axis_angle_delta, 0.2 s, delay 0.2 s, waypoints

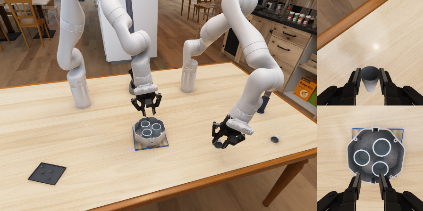R 389 -16 903, 6 12 -99, -7 -99 -12, 32. L 604 235 854, -10 -22 -97, -55 -80 24, 33. Camera 1028 -170 1438, -76 24 -61, 28 96 2

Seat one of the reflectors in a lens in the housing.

right position: 0.9 1.5 3.2; rotation: 0.51 -0.03 -0.86 17.0
left position: -3.4 -2.5 1.9; rotation: -0.29 0.48 0.83 25.6; gripper: 2.4
